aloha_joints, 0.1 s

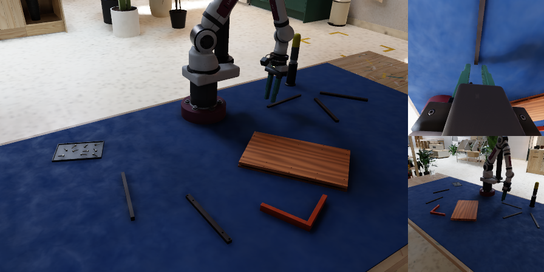R joints -73 30 131 -15 32 -23, 88 251 42, 1 -14 -99, 100 7 0, 24. Camera 1036 -634 653, -72 45 -53, 52 85 1
[-1.282, 0.517, 2.279, -0.255, 0.556, -0.405, 0.31]

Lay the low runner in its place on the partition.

[-1.284, 0.560, 2.271, -0.251, 0.514, -0.385, 0.31]
